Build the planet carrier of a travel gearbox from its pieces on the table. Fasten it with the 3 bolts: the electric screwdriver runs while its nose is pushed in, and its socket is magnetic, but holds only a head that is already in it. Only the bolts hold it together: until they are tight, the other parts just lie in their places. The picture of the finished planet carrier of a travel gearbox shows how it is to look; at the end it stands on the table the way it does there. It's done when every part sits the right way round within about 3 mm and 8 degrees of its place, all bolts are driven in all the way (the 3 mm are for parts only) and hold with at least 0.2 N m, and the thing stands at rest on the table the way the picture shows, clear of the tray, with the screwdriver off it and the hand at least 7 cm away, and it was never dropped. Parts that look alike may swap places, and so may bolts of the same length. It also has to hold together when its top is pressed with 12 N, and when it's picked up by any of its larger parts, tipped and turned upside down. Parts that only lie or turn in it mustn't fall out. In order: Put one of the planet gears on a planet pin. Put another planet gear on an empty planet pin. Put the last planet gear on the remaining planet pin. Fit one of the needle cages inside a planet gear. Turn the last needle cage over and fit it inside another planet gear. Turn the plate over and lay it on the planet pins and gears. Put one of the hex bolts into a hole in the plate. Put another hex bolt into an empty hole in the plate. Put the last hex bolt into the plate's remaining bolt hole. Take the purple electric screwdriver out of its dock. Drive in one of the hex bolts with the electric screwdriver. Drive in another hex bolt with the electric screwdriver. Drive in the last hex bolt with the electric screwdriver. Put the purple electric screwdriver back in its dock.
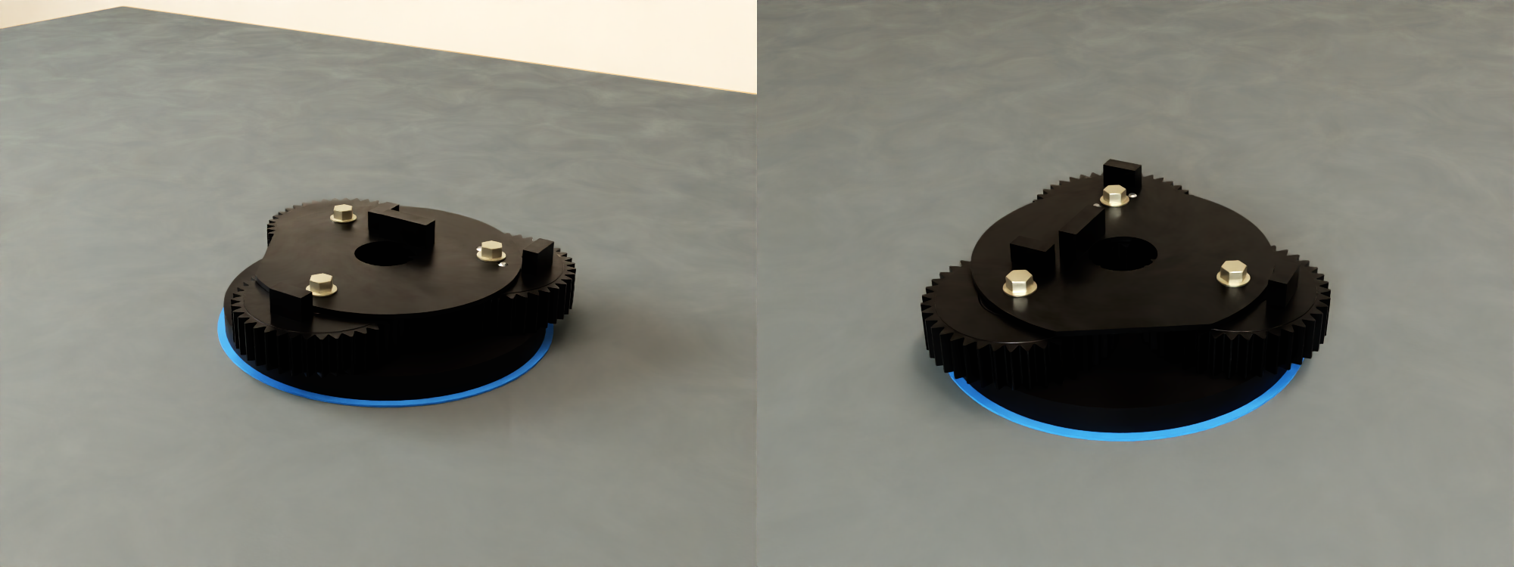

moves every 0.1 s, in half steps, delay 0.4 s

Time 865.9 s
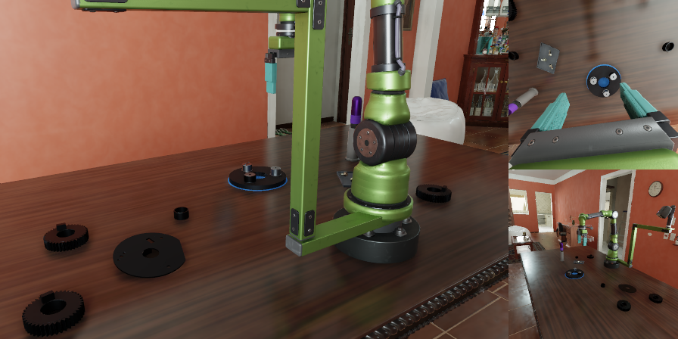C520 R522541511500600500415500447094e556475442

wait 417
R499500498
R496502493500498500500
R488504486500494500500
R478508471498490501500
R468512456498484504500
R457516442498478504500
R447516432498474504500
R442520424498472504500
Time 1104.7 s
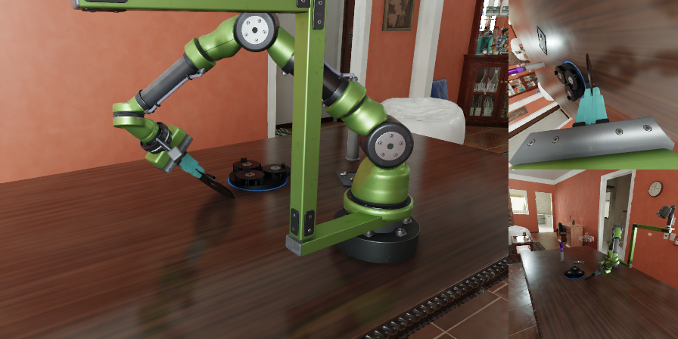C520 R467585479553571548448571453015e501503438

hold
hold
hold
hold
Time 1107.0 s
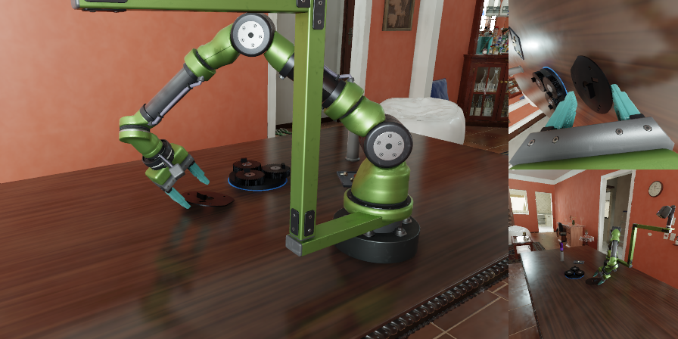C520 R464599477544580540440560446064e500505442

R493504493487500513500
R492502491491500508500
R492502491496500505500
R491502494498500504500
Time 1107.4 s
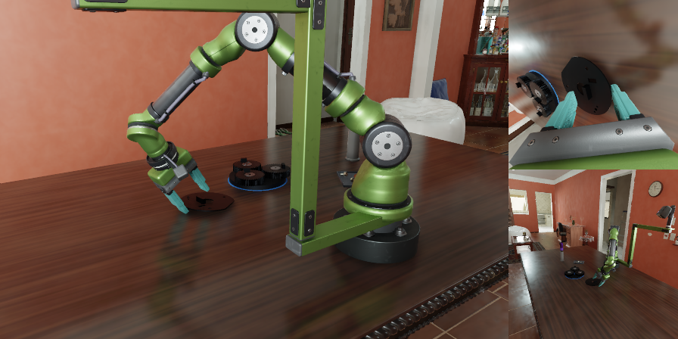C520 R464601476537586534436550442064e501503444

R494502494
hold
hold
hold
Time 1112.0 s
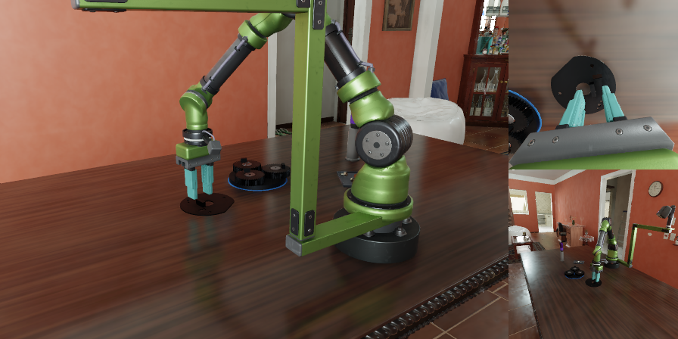C520 R467599479499600501426500433034e522490459

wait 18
R500502500500500500493
R502510499
R502518499499500498490
R500524500
R499524503
R500520500
R500512500
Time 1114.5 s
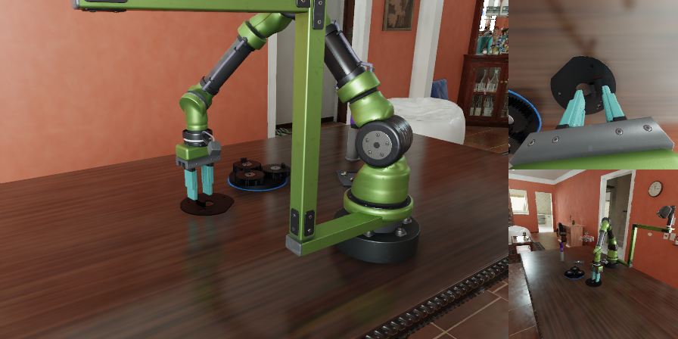C520 R467600479500600501426500433034e521490459

hold
hold
R500500500500500500476
hold
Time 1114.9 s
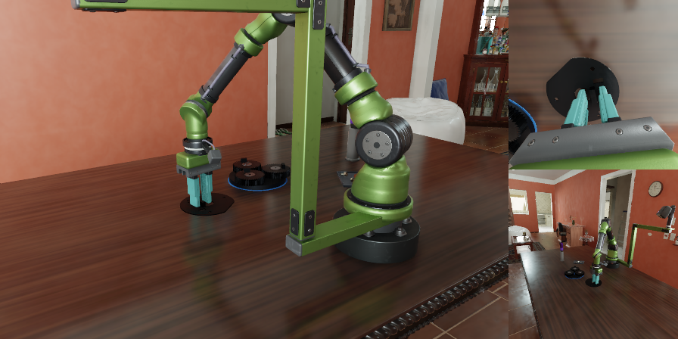C520 R467605479500600500426500433024e519493461

hold
hold
hold
hold
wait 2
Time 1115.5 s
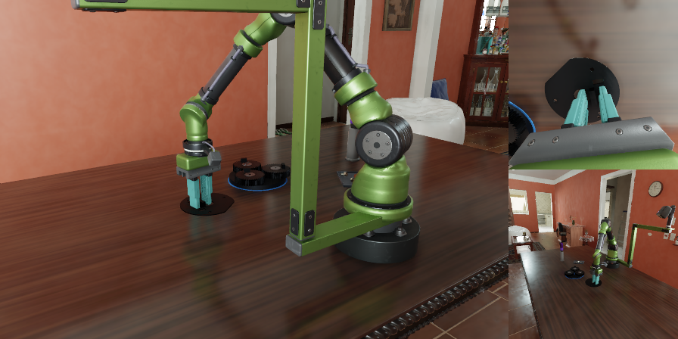C520 R467606479500600500426500433013e519493461

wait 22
R500492500
R500482500
R501462502500502500500
R504440507
R514430522503508501500
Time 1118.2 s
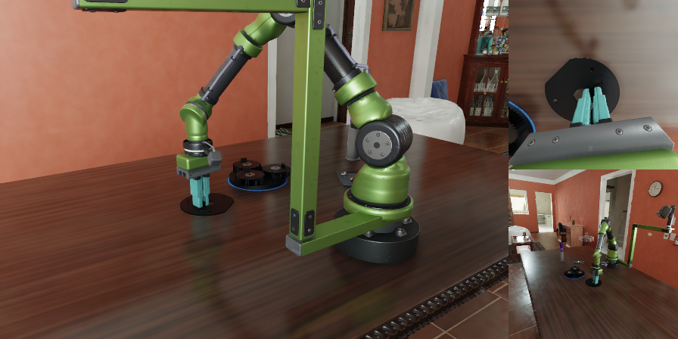C520 R467606479500600500426500433008e519493461

R528430542504516502500
R542440559505524504500
R551454572508530504500
R556468580508532504500
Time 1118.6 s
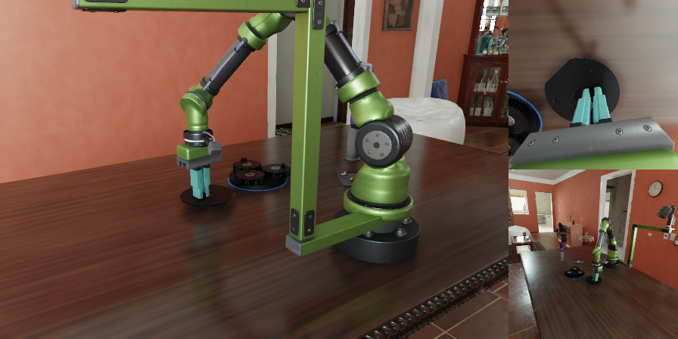C520 R467598479500600500425500434008e523489459

R558476584506532506500
R558486584507534507500
R558494584507534507500
R556506580507532507500
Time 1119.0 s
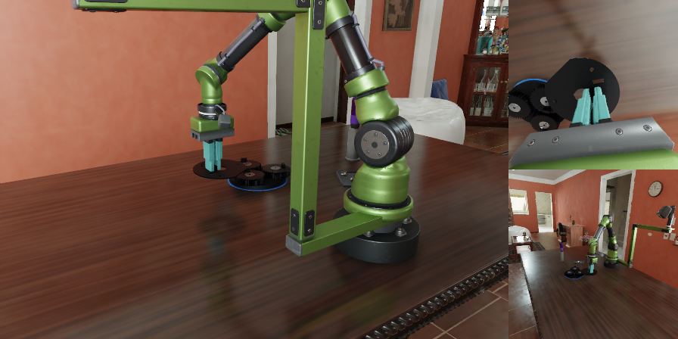C520 R477584494497600505413500450008e534483456

R552516574506530506500
R541526557505522504500
R527534540503516505500
R514532522502510503500
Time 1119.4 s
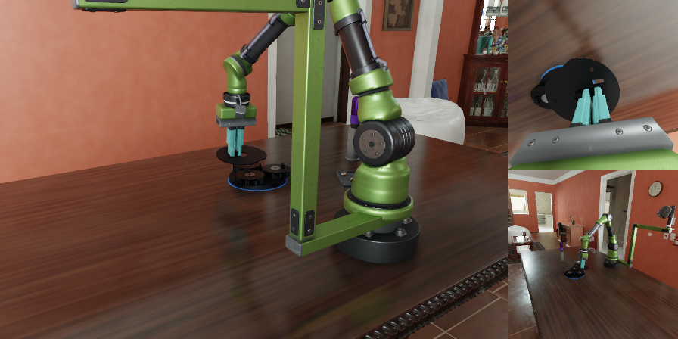C520 R489582510494599510404497471008e538482458

R506524508
R501512502
hold
R500498500
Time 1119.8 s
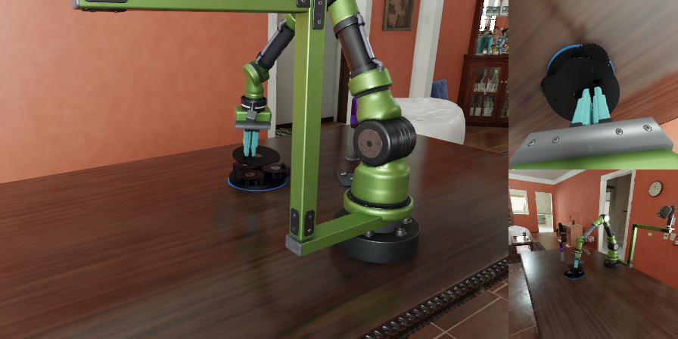C520 R497588523492599514401493488008e539484464

hold
hold
hold
hold
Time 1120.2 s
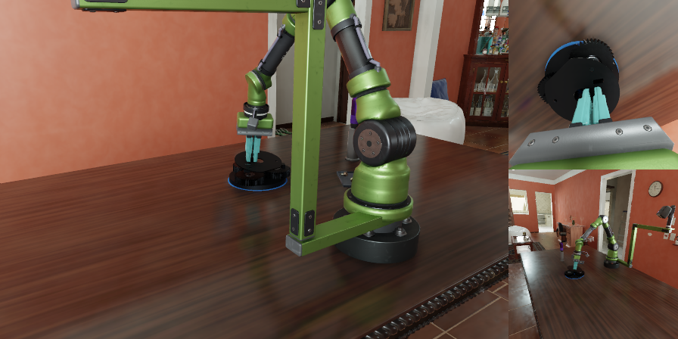C520 R498591524491599515401493490008e538486466

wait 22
R500502500
R501506497
R501506497
R500506500
R500506500
R500504500
R500502500
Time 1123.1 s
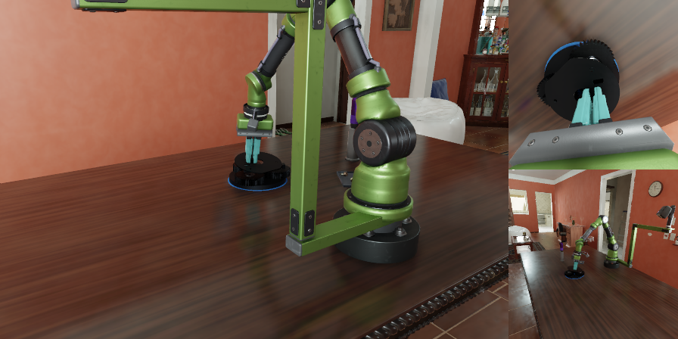C520 R498592524491599515401493490008e537486466

R497500499
R497500502
R497500502
R498500504501500497500
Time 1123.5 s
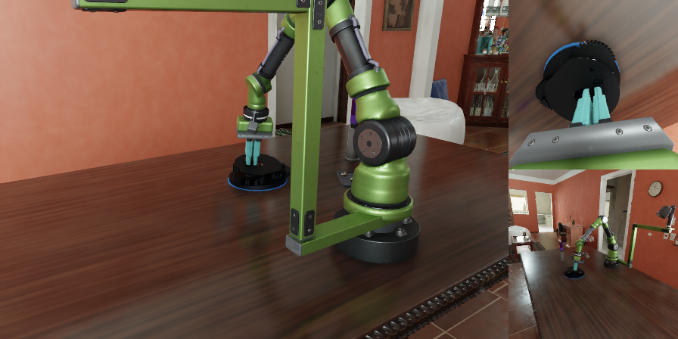C520 R498594524491599515401493490008e537486467

R499500506501500494500
R499500506501502494500
R499500506498502494500
R500500507494502494500
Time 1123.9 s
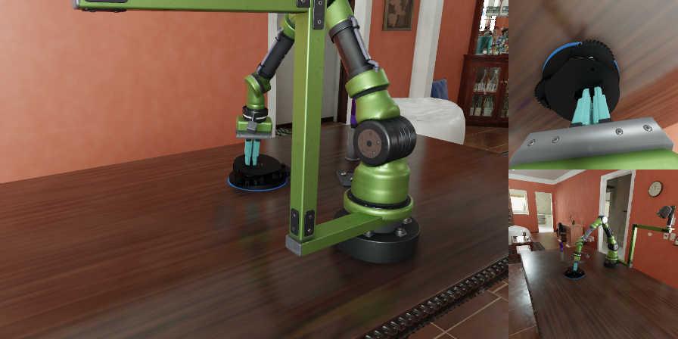C520 R498594524492599515401493490008e537486467

R499500506492502496500e499512520
R499502506491500497500
R499502506492500498500
R499504503492502498500
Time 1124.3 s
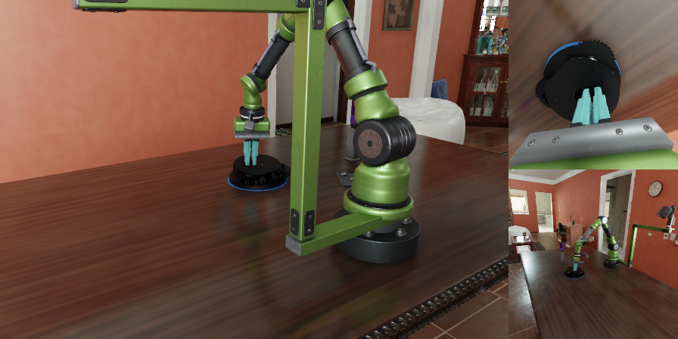C520 R497594524497599512401498490008e535488468

R501504502493502500500
R500504500496498501500
R498504501
R498504501
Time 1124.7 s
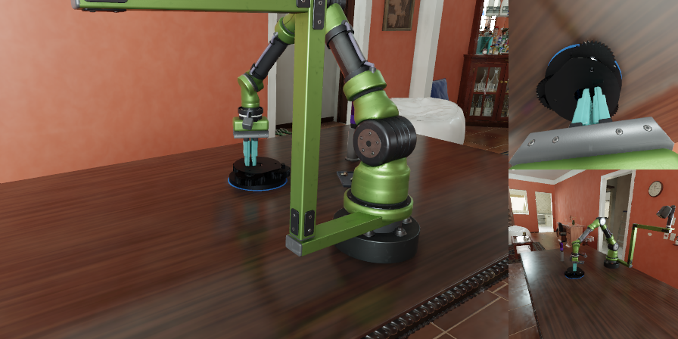C520 R497595524500600502400500490008e534491473

R500504500
hold
R501500502500502500500
R503500501499504498500
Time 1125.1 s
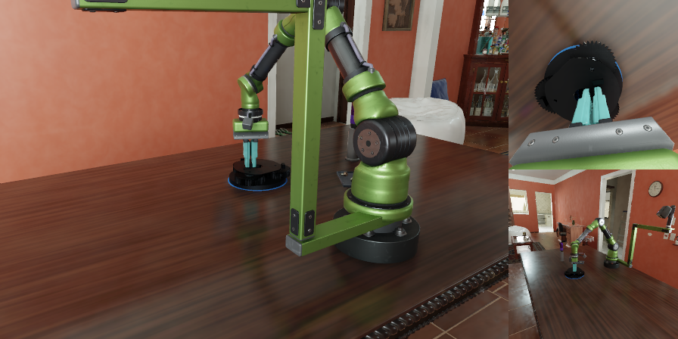C520 R497596524499600500401499489008e534492474

R503502501499506498500
R502502499500504500500
R502502499500500500500
R500502500500498500500
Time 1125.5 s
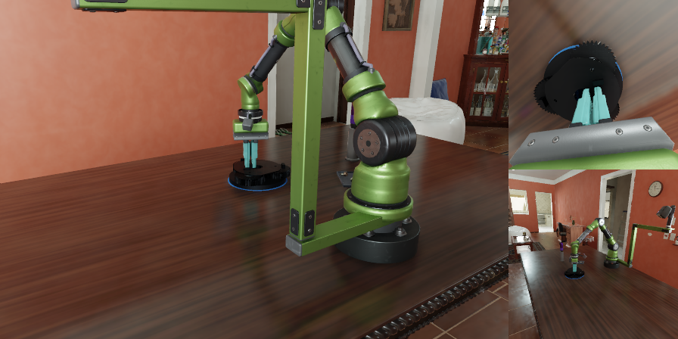C520 R497596524499600500401499490008e534492474

R500502500499496498500
R499502503
R499500503500500500500
hold
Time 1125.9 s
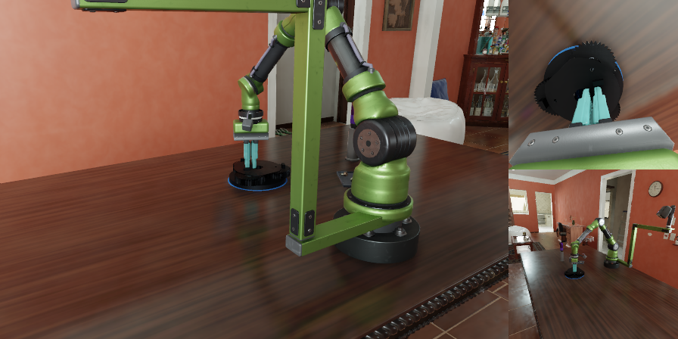C520 R498597524499600500400499491008e534492474

R500502500
hold
hold
hold
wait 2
